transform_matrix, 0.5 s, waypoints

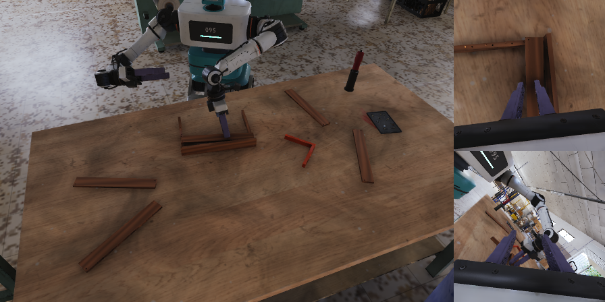R 453 -129 989, -17 98 11, 69 4 72, 62. L 558 149 801, 9 22 -97, 92 37 16, 25. Base. Camera 1552 333 1693, -70 -13 -70, -18 98 0
right matrix: -0.702 0.691 -0.173 0.453 -0.200 0.042 0.979 -0.129 0.684 0.722 0.109 0.989; gripper: 0.062
left matrix: -0.394 0.915 0.085 0.558 0.903 0.368 0.223 0.149 0.172 0.165 -0.971 0.801; gripper: 0.025
base: 0.000 0.000 0.000

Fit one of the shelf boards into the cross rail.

right matrix: -0.702 0.691 -0.170 0.453 -0.198 0.040 0.979 -0.129 0.684 0.721 0.108 0.989
left matrix: -0.394 0.915 0.085 0.577 0.903 0.368 0.222 0.157 0.172 0.165 -0.971 0.796
